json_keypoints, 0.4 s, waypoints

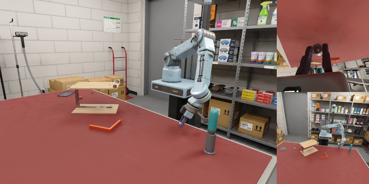R 450 376 40, 27 -33 -90, 77 64 0, 25. Base. Camera 1217 866 450, -65 -71 -26, -74 68 1
{"arm": {"points": [417.7, 415.7, 148.5, 432.9, 361.8, 40.0, 467.7, 390.8, 39.9]}, "base": [0.0, 0.0, 0.000]}

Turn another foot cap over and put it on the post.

{"arm": {"points": [469.2, 307.6, 243.6, 457.6, 258.6, 132.7, 495.2, 275.4, 129.1]}, "base": [0.0, -0.3, 0.000]}
